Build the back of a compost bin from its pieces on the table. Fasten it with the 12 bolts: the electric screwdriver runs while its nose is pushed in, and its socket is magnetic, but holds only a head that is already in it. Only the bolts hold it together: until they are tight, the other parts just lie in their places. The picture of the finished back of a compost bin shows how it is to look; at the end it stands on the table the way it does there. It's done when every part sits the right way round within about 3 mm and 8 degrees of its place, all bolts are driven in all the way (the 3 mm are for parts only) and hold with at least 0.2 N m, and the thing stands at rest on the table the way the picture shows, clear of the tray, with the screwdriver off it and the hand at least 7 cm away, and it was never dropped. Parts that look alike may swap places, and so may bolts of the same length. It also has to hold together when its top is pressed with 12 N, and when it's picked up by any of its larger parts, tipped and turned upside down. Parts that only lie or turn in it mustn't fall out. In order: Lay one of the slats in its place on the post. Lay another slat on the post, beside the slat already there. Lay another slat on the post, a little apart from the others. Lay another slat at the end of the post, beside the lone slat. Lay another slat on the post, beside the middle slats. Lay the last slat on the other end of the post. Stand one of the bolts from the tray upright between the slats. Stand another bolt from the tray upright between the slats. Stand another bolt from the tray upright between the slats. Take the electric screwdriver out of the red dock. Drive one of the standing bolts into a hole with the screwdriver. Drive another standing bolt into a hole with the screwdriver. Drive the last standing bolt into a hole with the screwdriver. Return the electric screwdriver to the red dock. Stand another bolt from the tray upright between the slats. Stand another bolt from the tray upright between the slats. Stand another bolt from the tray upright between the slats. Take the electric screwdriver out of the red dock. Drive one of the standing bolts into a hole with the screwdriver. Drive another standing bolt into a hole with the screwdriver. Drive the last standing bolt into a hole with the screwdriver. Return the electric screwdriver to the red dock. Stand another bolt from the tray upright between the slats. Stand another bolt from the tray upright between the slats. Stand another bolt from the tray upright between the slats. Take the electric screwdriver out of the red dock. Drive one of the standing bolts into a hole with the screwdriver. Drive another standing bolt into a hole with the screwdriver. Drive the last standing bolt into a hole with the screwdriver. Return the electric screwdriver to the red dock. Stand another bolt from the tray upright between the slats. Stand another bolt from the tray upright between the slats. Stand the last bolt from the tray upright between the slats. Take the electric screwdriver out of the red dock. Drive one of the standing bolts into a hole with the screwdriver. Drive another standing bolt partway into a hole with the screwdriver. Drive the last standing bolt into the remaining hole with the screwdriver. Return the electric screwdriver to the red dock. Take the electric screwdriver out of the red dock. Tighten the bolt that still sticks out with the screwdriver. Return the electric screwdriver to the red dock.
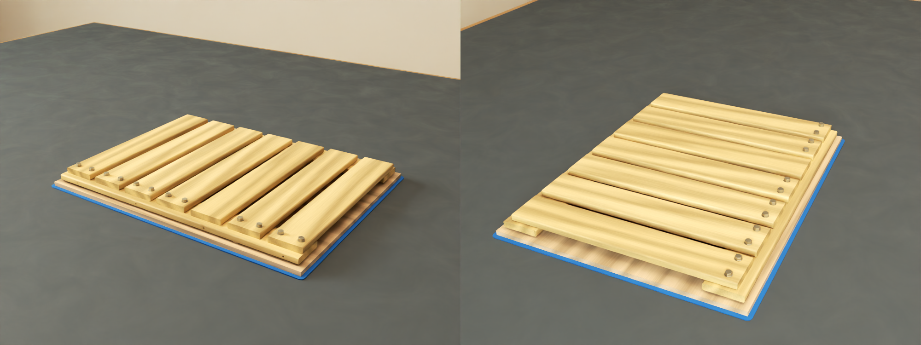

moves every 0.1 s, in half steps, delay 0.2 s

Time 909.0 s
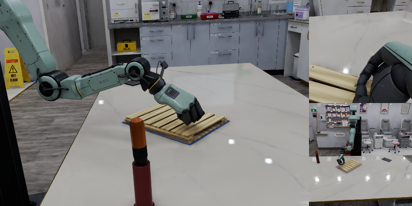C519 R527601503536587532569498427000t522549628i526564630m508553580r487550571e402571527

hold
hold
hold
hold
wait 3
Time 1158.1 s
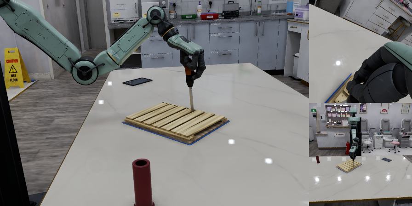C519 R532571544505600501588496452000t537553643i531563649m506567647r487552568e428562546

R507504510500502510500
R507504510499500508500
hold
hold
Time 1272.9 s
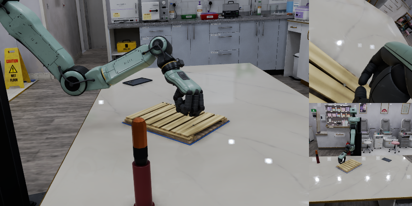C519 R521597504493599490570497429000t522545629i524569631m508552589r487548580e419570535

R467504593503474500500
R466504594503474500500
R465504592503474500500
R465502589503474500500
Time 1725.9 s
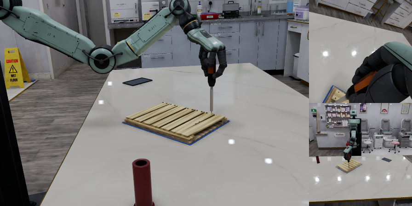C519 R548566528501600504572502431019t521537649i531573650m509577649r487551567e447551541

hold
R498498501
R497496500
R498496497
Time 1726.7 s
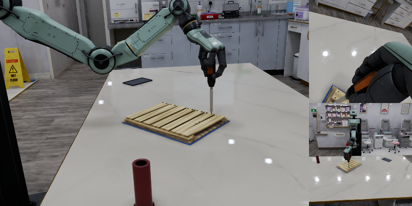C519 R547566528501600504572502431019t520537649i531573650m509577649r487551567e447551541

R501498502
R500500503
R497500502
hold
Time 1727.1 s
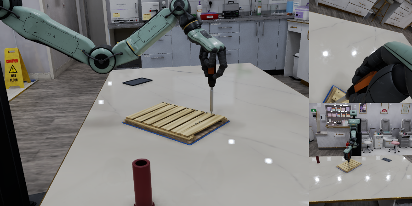C519 R548566529501600504572502431019t520537649i531573650m509577649r487551567e447551542

R497498500
R498498497
hold
R500498497
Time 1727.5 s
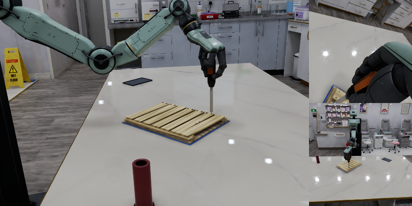C519 R547567529501600504572502431019t520537649i531573650m509577649r487551567e447552542

R503498500
hold
R501498502
R500498503
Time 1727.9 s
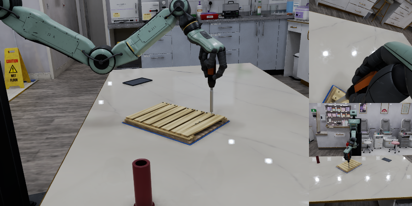C519 R548567528501600504572502431019t520537649i531573650m509577649r487551567e447551541

R497498502
hold
R497500500
R499500498
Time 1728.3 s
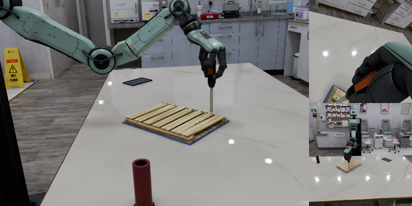C519 R547567529501600504572502431019t520537649i531573650m509577649r487551567e447552542

hold
hold
hold
R500498500
hold
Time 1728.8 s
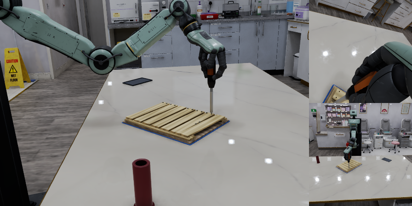C519 R547567529501600504572502431019t520537649i531573650m509577649r487551567e447552542

hold
hold
hold
hold
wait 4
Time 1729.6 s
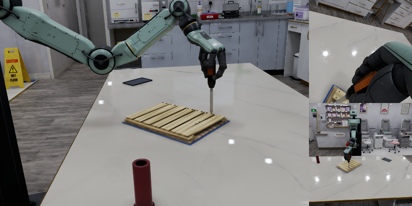C519 R547567529501600504572502431019t520537649i531573650m509577649r487551567e447552542

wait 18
Rt505540483
hold
hold
hold
hold
hold
hold
hold
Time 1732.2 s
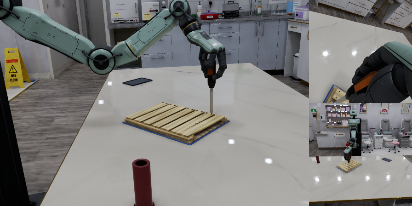C519 R547567529501600504572502431019t521537649i531573650m509577649r487551567e447552542

hold
R500502500
R500508500
R499510498
R497510500
R500512500
hold
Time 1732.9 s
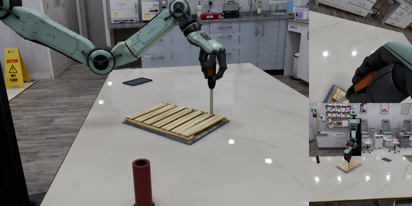C519 R547568528501600504572502431019t521537649i531573650m509577649r487551567e446552541

hold
R498510501
hold
hold
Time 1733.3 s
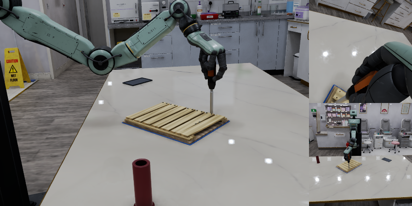C519 R548569529501600504572502431019t521537649i531573650m509577649r487551567e446552542

R500512500
hold
hold
hold
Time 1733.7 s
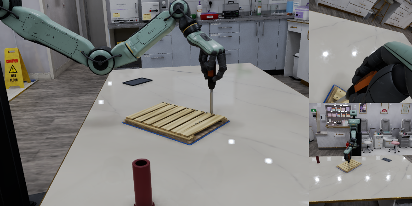C519 R548569529502600504572502431019t521537649i531573650m509577649r487551567e446553542

hold
R499512498t506539483
hold
hold
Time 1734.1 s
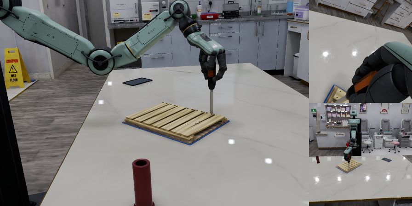C519 R548569529502600504572502431019t520537649i531573650m509577649r487551567e446553541

hold
hold
R498512501
hold
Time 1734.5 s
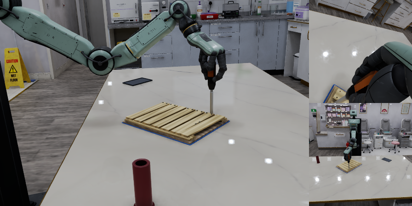C519 R548569528502600504572502431019t521537648i531573650m509577649r487551567e446553541

R500512500
R500512500
hold
hold
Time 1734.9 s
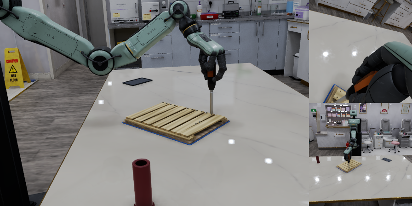C519 R548569529502600504572502431019t521537648i531573650m509577649r487551567e446553541

R500512500
hold
hold
hold
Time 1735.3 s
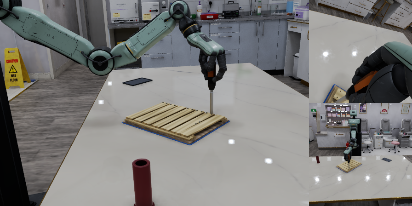C519 R548569529502600504572502431019t521537648i531573650m509577649r487551567e446553541

R498512501
hold
hold
R499512498
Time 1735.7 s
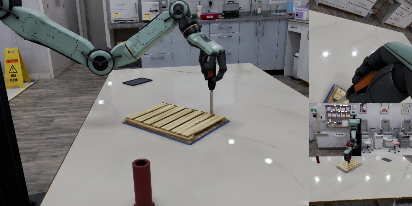C519 R548569529502600504572502431019t521537648i531573650m509577649r487551567e446553542

hold
R500512500
hold
R500512500
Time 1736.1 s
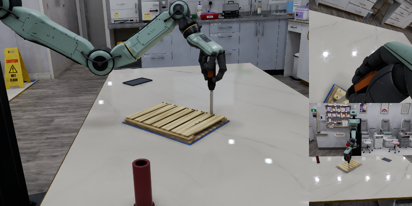C519 R547570528502600504572502431019t521537648i531573650m509577649r487551567e446553541

hold
hold
hold
R498514501
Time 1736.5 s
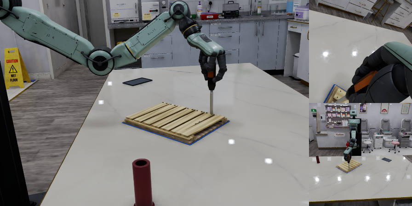C519 R548570529502600504572502431019t521537648i531573650m509577649r487551567e446553541

hold
R500512500
hold
hold
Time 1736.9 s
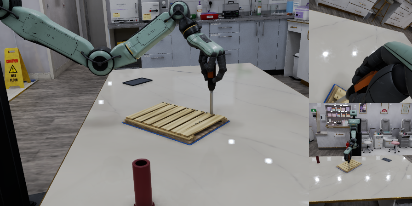C519 R548570529502600504572502431019t521537648i531573650m509577649r487551567e446553542

hold
hold
hold
hold
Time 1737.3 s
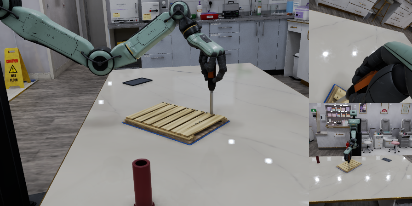C519 R548570529502600504572502431019t521537648i531573650m509577649r487551567e446553542

R499514498
hold
Rt505539483
R498512501
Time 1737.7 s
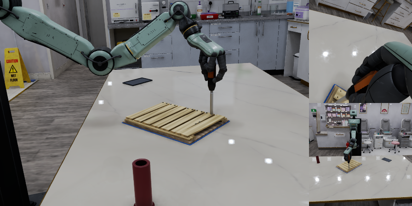C519 R548570528502600504572502431019t521537648i531573650m509577649r487551567e446553541

hold
hold
hold
Ri496481492m498481492
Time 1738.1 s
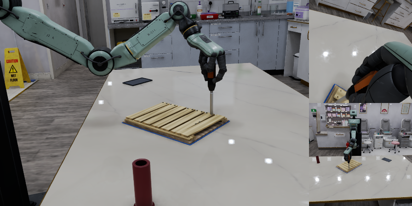C519 R548570529502600504572502431019t521537648i531573650m509577649r487551567e446553542

Rt522538484i496486494m497478491
R498512497t527538484i496488495
Ri496484493m498478490
Rt514538483i496480492
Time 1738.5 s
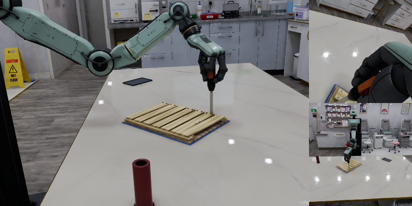C519 R548570529502600504573501431018t513538648i531571649m508579649r487551567e445553541

R500514500t506538484i496477491m500482492
Rt501538483i496476490m501485492
Rt500538484m501486493
Rt499538483
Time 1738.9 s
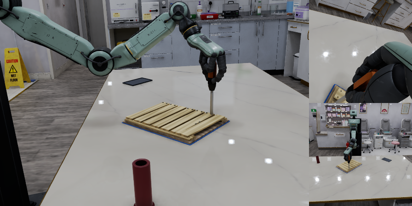C519 R548570529502600504572501431018t527538648i530575650m507574648r487551567e445553541

Ri496477491
Rt499538483
hold
Rt499538484
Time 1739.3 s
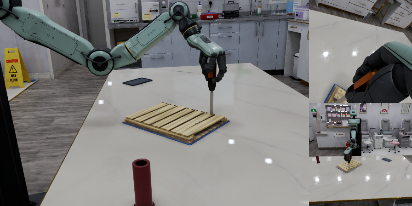C519 R548570529502600504572502431019t526538648i530575650m508575648r487551567e446553541

hold
hold
Rt499538484i498478492
hold
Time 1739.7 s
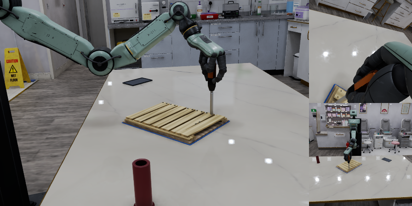C519 R548570529502600504572502431019t524537648i529575650m508576648r487551567e446553541

hold
hold
hold
hold
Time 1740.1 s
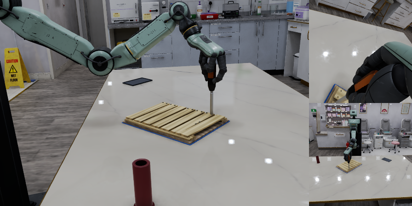C519 R548570529502600504572502431019t522538648i530574650m508577649r487551567e446553542

hold
Rt501538484
hold
hold
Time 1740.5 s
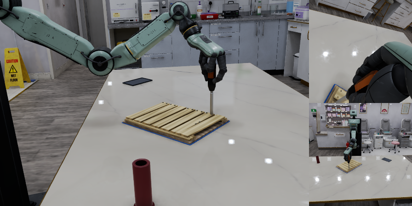C519 R548570529502600504572502431019t521538648i530574650m508577649r487551567e446553541

Rm499482492
hold
hold
Ri497480492
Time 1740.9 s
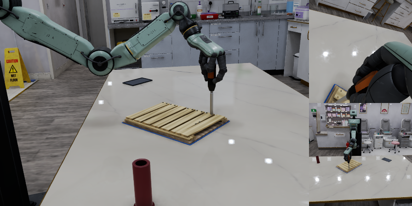C519 R548570529502600504572502431019t519538648i530574649m508578649r487551567e446553541

hold
hold
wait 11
R497504500
R497492500t504538484
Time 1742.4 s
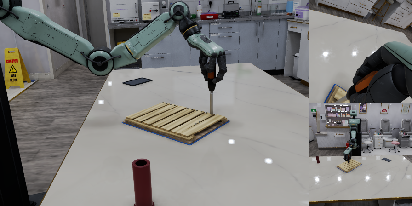C519 R548570529502600504572502431019t519538648i530574649m508578649r487551567e446553541

R500482500
R503472500
R498464497
R493470490
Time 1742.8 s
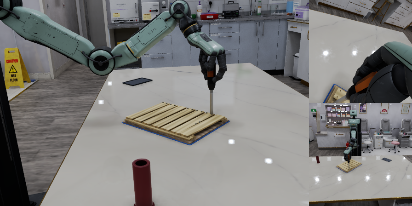C519 R548567529501600504572502431019t519537648i530574649m508578649r487551567e447551542

R485482474
R472494453
R459498436498500501500
R454496427
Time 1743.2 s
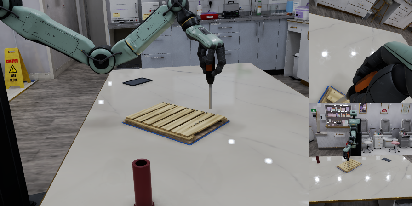C519 R544563523501600504572502431019t519537648i530574649m508578649r487551567e446553538

R458500431
R468504441
R481512462
R491518484
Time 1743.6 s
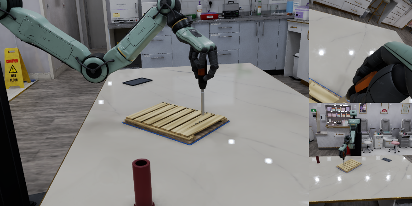C519 R535563508501600503572501431019t519537648i530574649m508578649r487551567e441558531

R496514498
R500504500
hold
hold
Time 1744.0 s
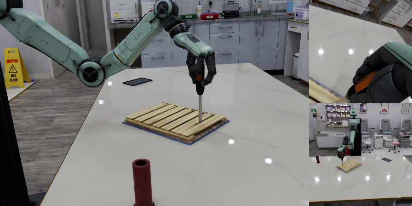C519 R534566506501600503572502431019t519537648i530574649m508578649r487551567e440560530

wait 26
R498504501
R498512501
R498514501
R500510500
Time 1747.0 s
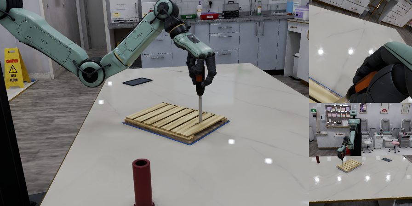C519 R534568506501600503572502431019t519537648i530574649m508578649r487551567e439561530

R500504500
Ri497481493
hold
hold
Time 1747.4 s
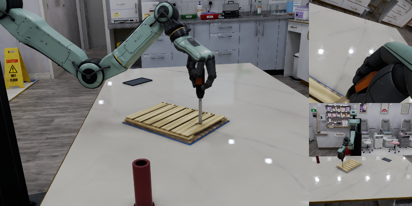C519 R534570506501600503572502431019t519537648i530574649m508578649r487551567e439562530

Rm499481491
hold
hold
hold
hold
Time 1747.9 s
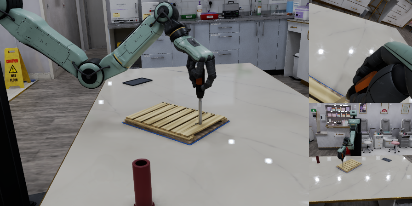C519 R534570506501600503572502431019t519537648i530574650m508578649r487551567e439562530

hold
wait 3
Rt505538484
hold
R498500501
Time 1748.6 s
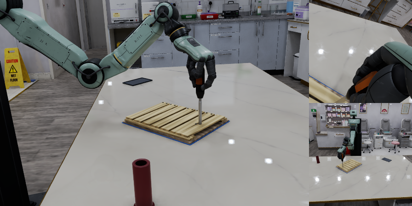C519 R534570506501600503572502431019t520537648i530574650m508578649r487551567e439562530

hold
hold
hold
Rt504538484
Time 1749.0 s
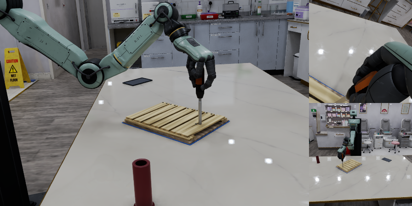C519 R534570506501600503572502431019t520537648i530574650m508577649r487551567e438562530

R500500500
hold
hold
hold
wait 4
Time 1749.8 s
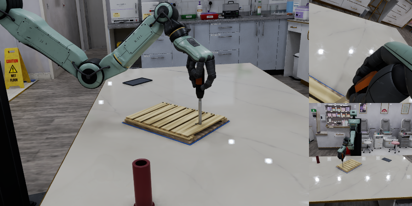C519 R534570506501600503572502431019t520537648i530574650m508577649r487551567e439562530

Rt503538484
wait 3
Ri498481493
hold
hold
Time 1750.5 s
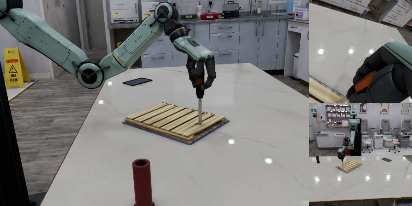C519 R534570506501600503572502431019t520537648i530574650m508577649r487551567e438562530

hold
hold
hold
hold
hold
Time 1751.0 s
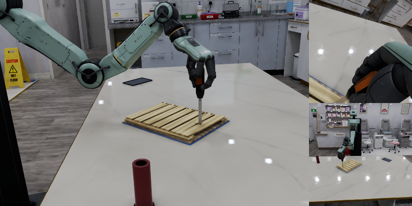C519 R534570506501600503572502431019t520537648i531573650m508578649r487551567e438562530

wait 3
R498500501
R496498505
R494498509
R492498509
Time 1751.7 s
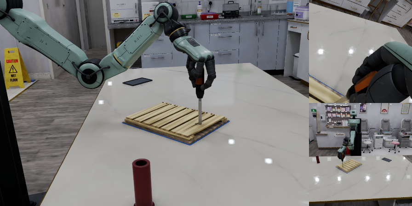C519 R534570507501600503572502431019t520537648i531573649m508578649r487551567e438562530

R489500506
R489500498
R488500494
R490500490
